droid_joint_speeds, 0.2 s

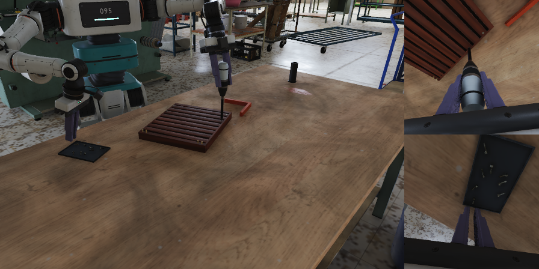R joints 69 38 -79 87 -106 102 1, 457 -257 38, -19 -20 -96, 73 -68 0, 11. L joints 101 46 -100 84 -95 73 -141, 614 290 193, 34 0 -94, 0 100 0, 37. Torso joints 337. Base. Camera 1524 -322 559, -77 44 -47, 49 87 0

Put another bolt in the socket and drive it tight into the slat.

[0.30, -0.52, -0.55, -0.73, 0.23, 0.14, -0.09, 0.92, -0.04, -0.01, -0.01, 0.00, -0.02, -0.04, 0.02, 1.00, 0.003, 0.000, 0.000, 0.00]
